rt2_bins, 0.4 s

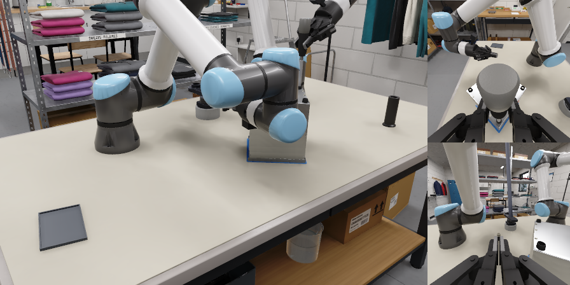R 435 -219 218, -97 25 -6, 25 97 0, 2. L 404 85 342, 0 -82 -57, -100 0 0, 29. Camera 1220 -866 521, -74 54 -39, 59 81 0

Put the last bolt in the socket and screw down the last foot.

0 128 128 128 128 128 128 254 131 72 150 128 128 128 199
